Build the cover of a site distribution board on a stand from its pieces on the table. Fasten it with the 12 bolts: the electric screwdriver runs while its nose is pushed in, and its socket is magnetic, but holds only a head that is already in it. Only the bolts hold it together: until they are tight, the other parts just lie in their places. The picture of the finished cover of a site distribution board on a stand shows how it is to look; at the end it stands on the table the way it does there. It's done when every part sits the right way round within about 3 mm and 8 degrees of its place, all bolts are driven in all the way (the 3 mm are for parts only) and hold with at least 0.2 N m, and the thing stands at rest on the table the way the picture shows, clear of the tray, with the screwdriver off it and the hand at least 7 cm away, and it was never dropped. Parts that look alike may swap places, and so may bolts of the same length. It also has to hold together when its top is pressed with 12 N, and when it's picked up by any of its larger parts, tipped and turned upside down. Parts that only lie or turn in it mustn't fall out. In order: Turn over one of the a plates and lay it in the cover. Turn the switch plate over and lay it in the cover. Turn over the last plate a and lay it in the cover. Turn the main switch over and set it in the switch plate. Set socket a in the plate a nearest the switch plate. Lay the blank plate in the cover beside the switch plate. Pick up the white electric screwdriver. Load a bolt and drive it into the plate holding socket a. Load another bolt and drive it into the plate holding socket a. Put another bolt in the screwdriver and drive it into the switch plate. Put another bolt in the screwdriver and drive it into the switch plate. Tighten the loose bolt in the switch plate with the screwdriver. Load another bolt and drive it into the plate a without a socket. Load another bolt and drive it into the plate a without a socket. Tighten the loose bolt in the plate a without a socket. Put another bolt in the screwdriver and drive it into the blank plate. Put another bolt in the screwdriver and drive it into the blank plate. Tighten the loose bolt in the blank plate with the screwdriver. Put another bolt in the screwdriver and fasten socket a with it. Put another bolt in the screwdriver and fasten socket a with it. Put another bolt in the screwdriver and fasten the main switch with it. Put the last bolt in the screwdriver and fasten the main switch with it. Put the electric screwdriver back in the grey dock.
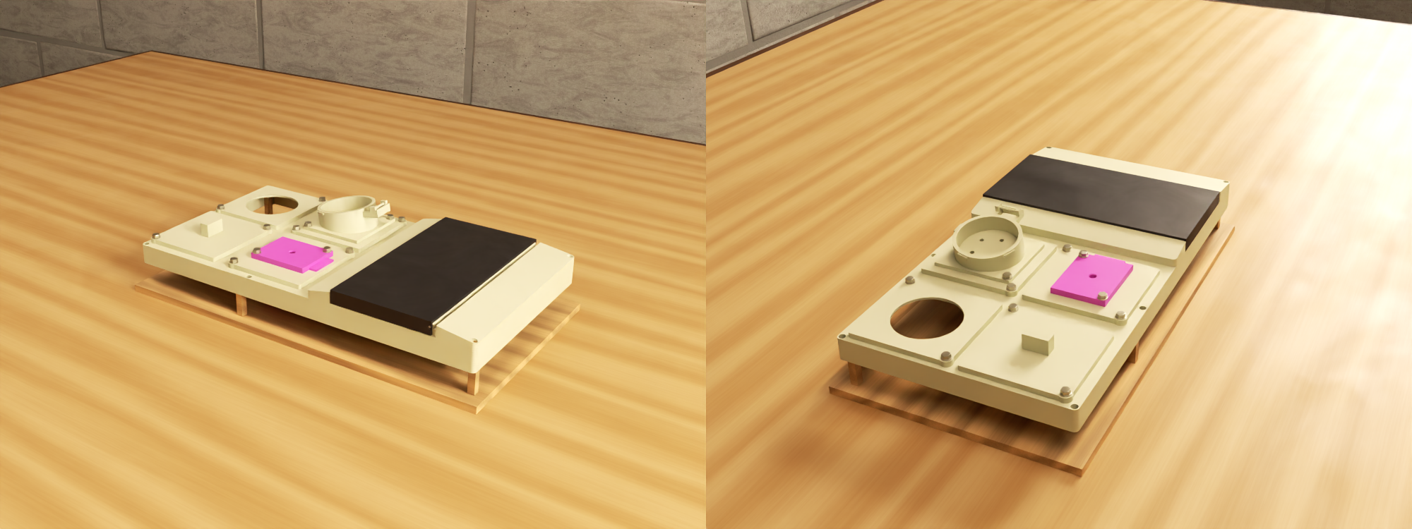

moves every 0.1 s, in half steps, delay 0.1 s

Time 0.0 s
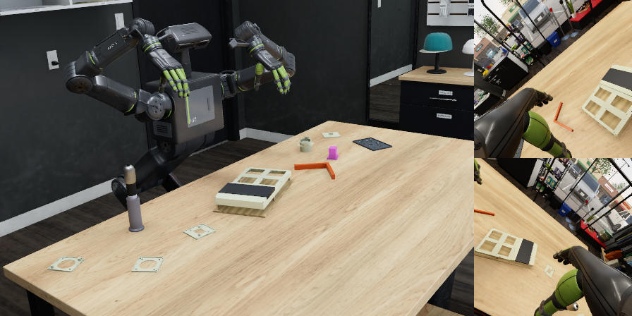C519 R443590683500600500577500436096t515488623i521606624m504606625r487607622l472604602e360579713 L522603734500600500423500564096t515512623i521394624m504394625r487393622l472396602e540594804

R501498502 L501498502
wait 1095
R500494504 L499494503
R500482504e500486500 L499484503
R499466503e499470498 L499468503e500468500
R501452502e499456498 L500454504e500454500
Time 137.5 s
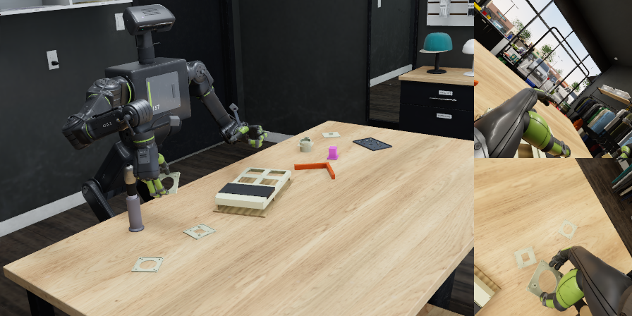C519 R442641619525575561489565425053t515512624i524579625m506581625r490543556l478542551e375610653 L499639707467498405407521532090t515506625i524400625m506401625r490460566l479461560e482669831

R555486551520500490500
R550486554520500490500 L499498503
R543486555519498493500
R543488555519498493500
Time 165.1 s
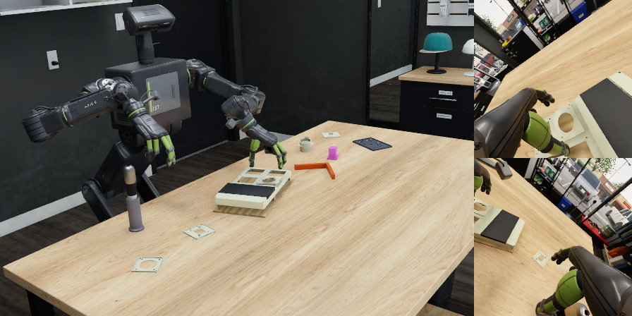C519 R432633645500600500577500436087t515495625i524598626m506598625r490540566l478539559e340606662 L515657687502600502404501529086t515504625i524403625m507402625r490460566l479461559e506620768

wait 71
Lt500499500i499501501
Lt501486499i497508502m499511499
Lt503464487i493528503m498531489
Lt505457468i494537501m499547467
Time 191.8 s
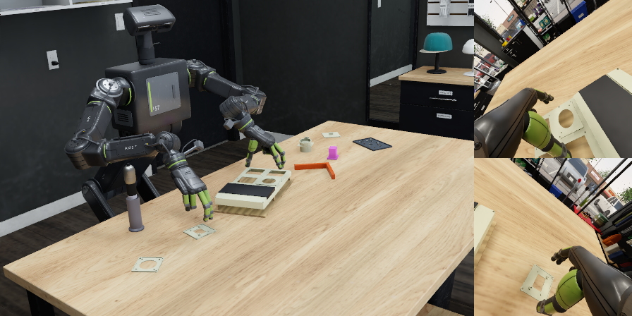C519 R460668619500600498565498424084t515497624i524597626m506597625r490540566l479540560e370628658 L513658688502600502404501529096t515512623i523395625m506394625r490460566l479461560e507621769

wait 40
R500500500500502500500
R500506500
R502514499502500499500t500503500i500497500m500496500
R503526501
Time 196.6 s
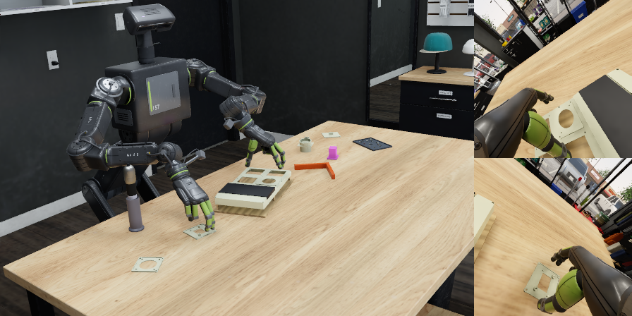C519 R462677618501600499565499424075t515504625i524594626m506593625r490540565l479539559e371631659 L513658688502600502404501529096t515512623i523395625m506394625r490460566l479461560e507620769

R499516503r500500501
R499510503
R498506501
R498502501
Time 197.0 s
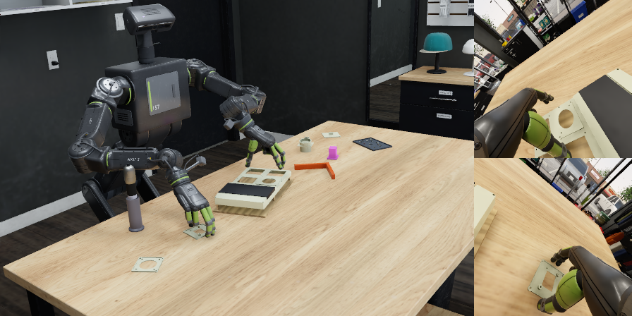C519 R461680618501600499565498424077t515500624i524593626m506593625r490540566l479539560e371632660 L513658688502600502404501529096t515512623i523395625m506394625r490460566l479461560e507620769

R499504503
R499504503500500500500
Rm500501500
hold
Rt500505500i500497500m500495500
hold
R499502503t500506500
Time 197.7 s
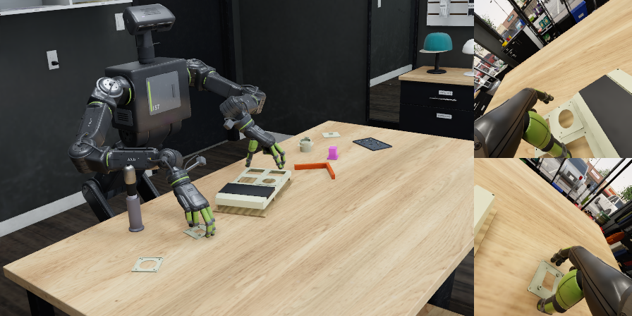C519 R462680618501600499565499424075t515500624i524591626m506591625r490540566l479539560e372632660 L513658688502600502404501529096t515512623i523395625m506394625r490460566l479461560e506620769

Rt500507500i500497499m500495500
Rm500495500
Rt500507500i500496500m500495500
Rt500507500i500494500m500495500
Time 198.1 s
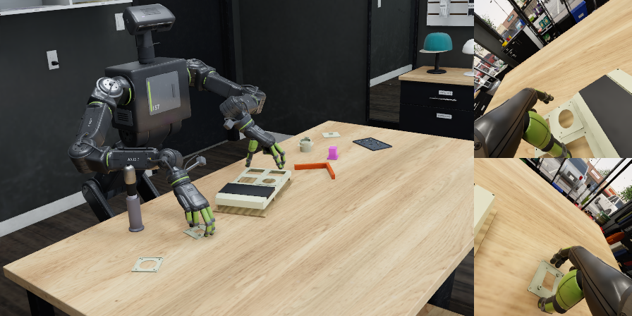C519 R462680618501600499565499424068t515504624i524587625m506586625r490540566l479539560e372632660 L513658688502600502404501529096t515512623i523395625m506394625r490460566l479461560e506620769

Ri500494500m500495500
Rt500502500i500495500m500499500
R499500503t500505501i500499500m500499500
Rt500510500i500498500m500497499r500500498l500501498
R499498503r500500497l501500497
R498496504t501510500i500497500m500497500r500500497l501500497
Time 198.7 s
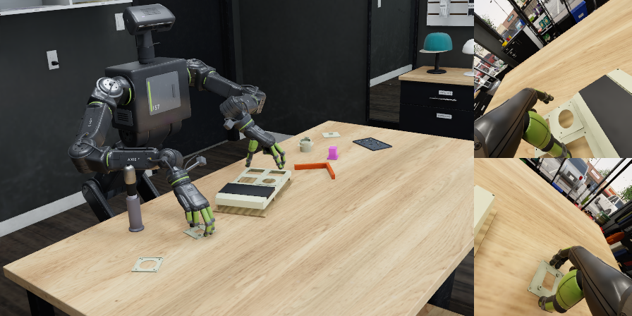C519 R462680618501600499565499424062t515506624i524583625m506583625r490540565l479539559e372632660 L513658688502600502404501529096t515512623i523395625m506394625r490460566l479461560e506620769

R498496504t501509500i500496500m500496500r500500497l500500497
R499496503t501508500i500495500m500496500r500500497
R499496503t500508500m500495500r500500497l500501498
R499496503t500509500i500496500r500500497l501501498
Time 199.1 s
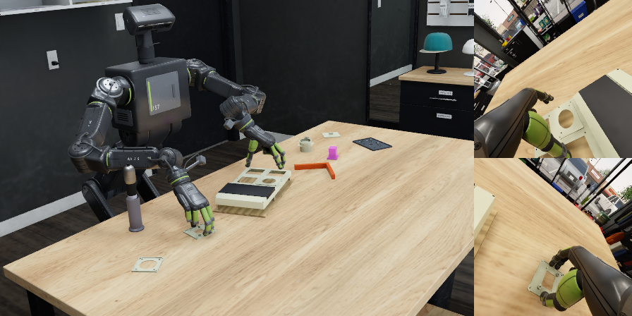C519 R461680618501600499565499424053t515513624i524580625m506582625r490540562l479539555e371632660 L513658688502600502404501529096t515512623i523395625m506394625r490460566l479461560e506620769

R499492503m500494499l501501498
R499490503t501509499r500501498l500501498
R499490503r500501498
R499492503l500501498
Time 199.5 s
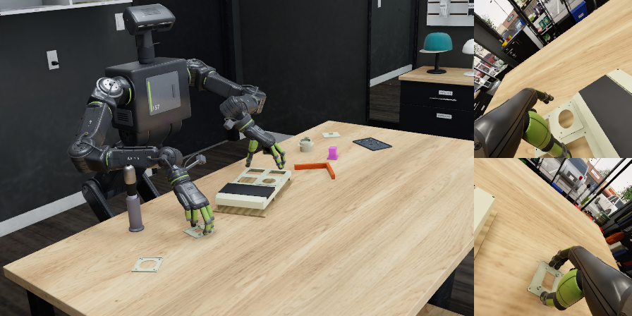C519 R461679618501600499565499424052t515513625i524579625m506582625r490540559l479541553e371631660 L513658688502600502404501529096t515512623i523395625m506394625r490460566l479461560e507620769

Rr500501498
Rl500501499
R498496501r499501499
Rr499502499
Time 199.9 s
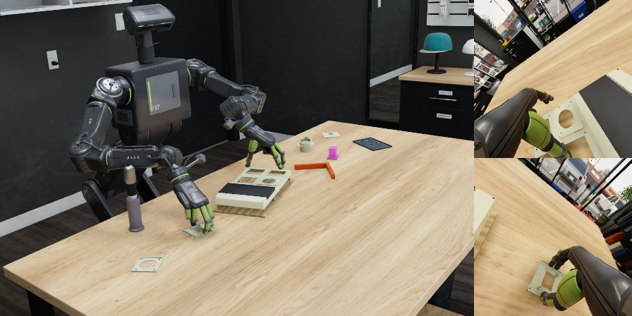C519 R461678618501600499565499424052t515513624i524579625m506582625r490541556l478542551e371631660 L513658688502600502404501529096t515512623i523395625m506394625r490460566l479461560e507620769

hold
hold
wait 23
L497496507493500500500
R499494503 L493492511487500501500t500497501i500504501m500503500
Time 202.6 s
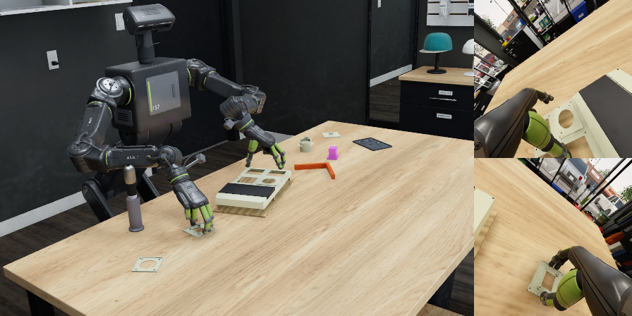C519 R461678618501600499565499424052t515513624i524579625m506582625r490543556l478542551e371631660 L513658688502600502404501529096t515512623i523395625m506394625r490460566l479461560e507621770

R502486503 L489482521473500502500t500496501i500505501m500505500
R502478503 L486474530458500505500t500496501i500504500
R503466505 L482468539448502506500t500497501i501497499m500499500
R503456505503500501500 L477466547440502506500t500494501i501496499m500501500r500500499l500499499
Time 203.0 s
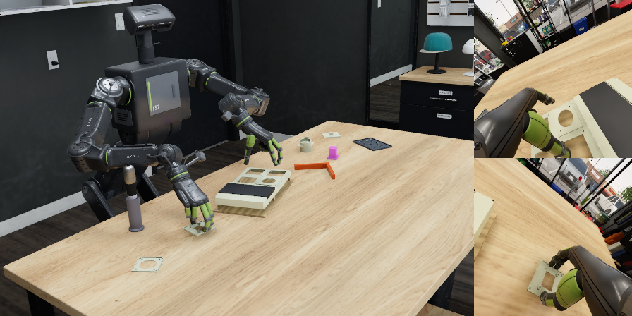C519 R462675618501600499565499424052t515513624i524579625m506582625r490543556l478542551e371630659 L510654692500597477404507528091t515508624i523404627m506398625r490460566l479461560e513627784

R505448511507502500500 L475466548437500508500t500493501m500502500r500500497l501500497
R509442518513504502500 L473468545437502508500i500497499l501500497e507548599
R515442528519506505500 L472468543436502507500i500498499m500502500r500500497l501500497
R519444538528510507500 L472470543436502507500t500498500i500499499m500502500r500500497l500500498
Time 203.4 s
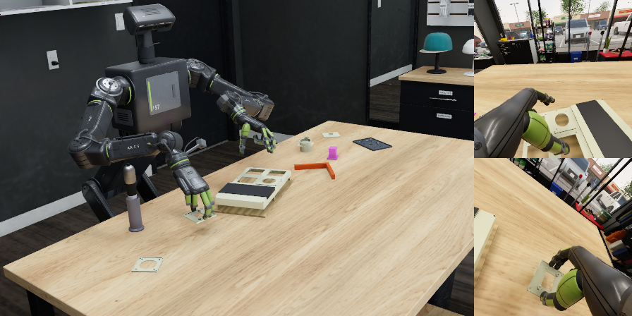C519 R463664621500600506563505422052t515513624i524579625m506582625r490543556l478542551e375626657 L505646700495576436404514524085t515501625i524403627m506400625r490460563l479461557e515638805

R520446544532510506500 L473470540434500508500i500498499l500499498
R522446543532510506500 L473468540433500509500t500505499i500501499m500500499r500500503l500500503e462554584
R523450545532510506500 L472468538433502509500t500506499i500501499m500499500r500500505l500500504
R524454546533510508500 L474470537436502507500i501495498m500499500
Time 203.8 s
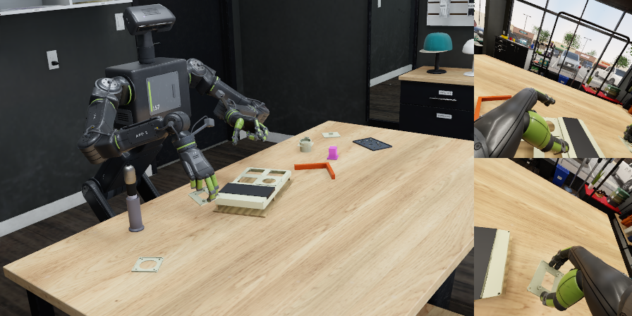C519 R468653631497596529556526421052t515513624i524579625m506582625r490543556l478542551e386622657 L499637707492537407403519516083t515502625i523408628m506401625r491460563l479461557e507650824

R526458550533510508500 L477476524447500505500
R525462553535512507500 L479480508455500504500i501492497
R524466554535512507500 L485486491471500502500i500494498e448546492
R524466554535512507500 L492492479484500501500i500495498
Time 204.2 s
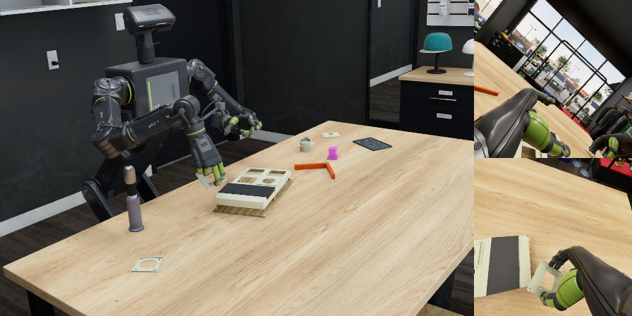C519 R473644643496585553548549427052t515513624i524579625m506582625r490543556l478542551e397619658 L494631711491500400403520509087t515505624i524406628m506400625r490460566l479461559e495661828

R525466555537512507500e539480506 L495494480i500495498
R525468555537510507500e531474504 L496498486498500501500
R525472555535510507500e523474503 L499498494
R523476556535512507500e517478501 Li500501499
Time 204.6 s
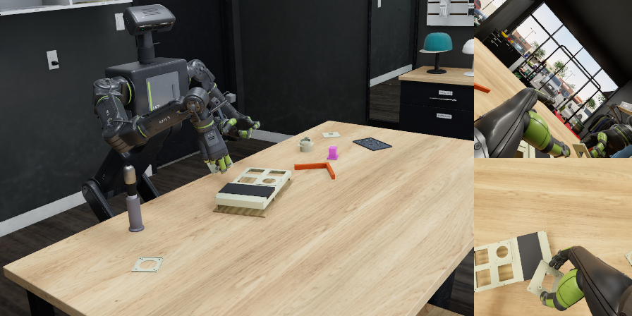C519 R479637656497566575539570440052t515513624i524579625m506582625r490543556l478542551e404614659 L493630706491495401402520508088t515505624i523405627m506400625r490460566l479461559e493663824

R521482553536512509500e515486502 Li500496498
R521484553537512507500 Le496500500
R524486554536512506500
R524488558536512506500
